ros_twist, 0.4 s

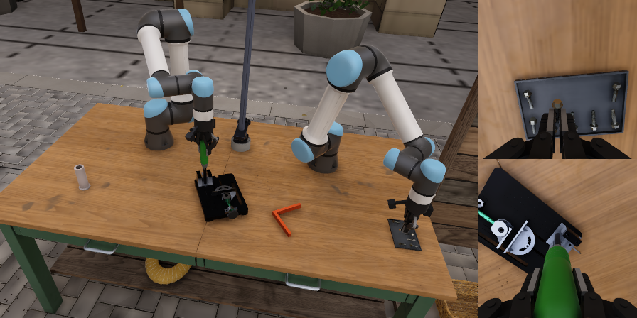R 366 -92 221, 0 0 -100, -42 -91 0, 33. L 478 720 65, 0 0 -100, -100 6 0, 4. Camera 1505 226 1048, -79 -12 -60, -18 98 3

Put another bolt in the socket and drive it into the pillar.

right_twist: {linear: {x: 0.000, y: 0.000, z: -0.002}, angular: {x: 0.00, y: 0.00, z: 0.00}}
right_gripper: {position: 0.024}
left_twist: {linear: {x: 0.000, y: -0.001, z: 0.002}, angular: {x: 0.00, y: 0.00, z: 0.00}}
left_gripper: {position: 0.000}
